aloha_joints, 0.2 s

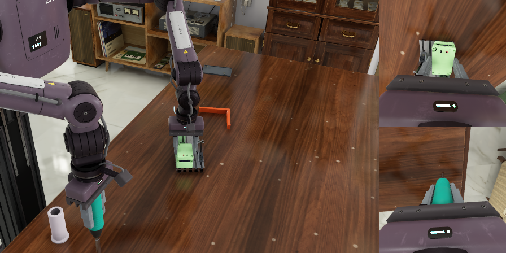R joints 109 58 -124 106 -70 5 -44, 455 -302 212, 0 0 -100, 0 -100 0, 36. L joints 90 31 -128 88 -52 1 -98, 483 190 72, 0 0 -100, -91 -42 0, 50. Torso joints 806. Base. Camera 857 -836 873, -28 79 -54, 93 36 4
[1.567, 0.537, -2.232, 1.528, -0.913, 0.021, -1.712, 0.46, 1.903, 1.010, -2.168, 1.850, -1.217, 0.082, -0.767, 0.33, 0.806, 0.000, 0.000, 0.000]

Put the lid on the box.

[1.554, 0.527, -2.233, 1.514, -0.904, 0.017, -1.713, 0.37, 1.905, 1.012, -2.167, 1.852, -1.220, 0.082, -0.766, 0.24, 0.806, 0.000, 0.000, 0.000]
